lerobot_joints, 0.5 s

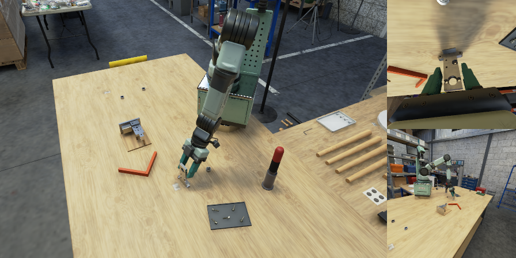R joints -18 50 -15 128 23 -20 21, 445 -56 74, 40 -26 -88, 54 84 0, 48. Camera 1030 166 841, -71 -24 -66, -32 95 1
{"j1.pos": -18.5, "j2.pos": 50.4, "j3.pos": -15.1, "j4.pos": 127.8, "j5.pos": 22.5, "j6.pos": -19.7, "j7.pos": 21.1, "grip.pos": 51}

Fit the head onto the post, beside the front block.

{"j1.pos": -22.3, "j2.pos": 52.2, "j3.pos": -16.5, "j4.pos": 130.4, "j5.pos": 25.7, "j6.pos": -28.3, "j7.pos": 22.3, "grip.pos": 51}
